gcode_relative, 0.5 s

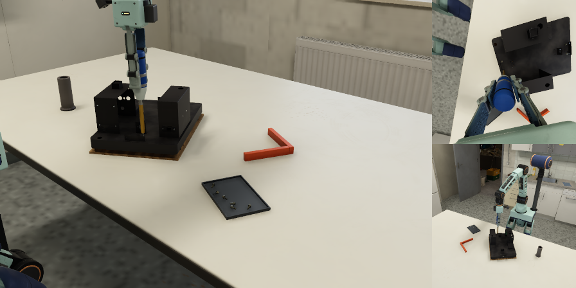R 432 -102 203, 0 0 -100, 84 55 -1, 36. Base. Camera -203 -953 514, 66 62 -42, 69 -73 0

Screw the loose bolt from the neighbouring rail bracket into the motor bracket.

G91 G1 X0.2 Y-0.3 Z6.4 A0.0 B0.0 C0.0 S0.0
